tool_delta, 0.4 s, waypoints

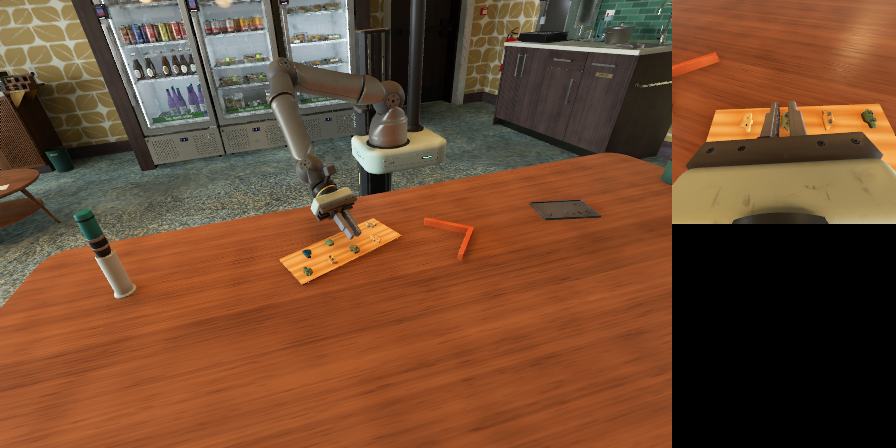R 9 466 707, 48 51 -71, -81 -3 -58, 12. Base. Camera 522, -4 53 85, 100 8 0

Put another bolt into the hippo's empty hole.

R530426518519483432488
